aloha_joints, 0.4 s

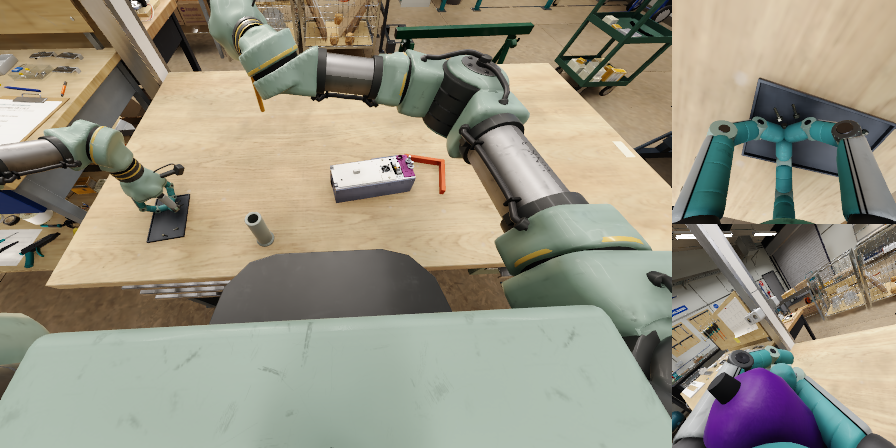R joints 88 3 -83 91 19 -68 -106, 655 188 398, 86 50 3, 26 -38 -89, 12, tips 0 3 136, -14 -8 58, 19 -12 86. L joints 95 61 -124 84 -104 72 -122, 484 469 1, 0 0 -100, -54 -84 0, 1, tips 0 9 131, 7 -4 131, -7 -4 131. Torso joints 303. Base. Camera 92 -1 560, 49 -3 -87, -5 -100 0
[1.667, 1.071, -2.160, 1.467, -1.813, 1.257, -2.137, 0.00, 0.000, 0.009, 0.131, 0.007, -0.004, 0.131, -0.007, -0.004, 0.131, 1.541, 0.057, -1.450, 1.595, 0.326, -1.183, -1.846, 0.08, 0.000, 0.003, 0.136, -0.014, -0.008, 0.058, 0.019, -0.012, 0.086, 0.303, 0.000, 0.000, 0.000]

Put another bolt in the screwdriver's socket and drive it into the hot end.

[1.675, 1.073, -2.161, 1.470, -1.814, 1.266, -2.140, 0.00, 0.000, 0.006, 0.129, 0.004, -0.003, 0.130, -0.005, -0.003, 0.130, 1.546, 0.057, -1.450, 1.595, 0.340, -1.185, -1.850, 0.00, 0.000, 0.005, 0.135, 0.015, 0.013, 0.021, -0.023, 0.002, 0.021, 0.303, 0.000, 0.000, 0.000]
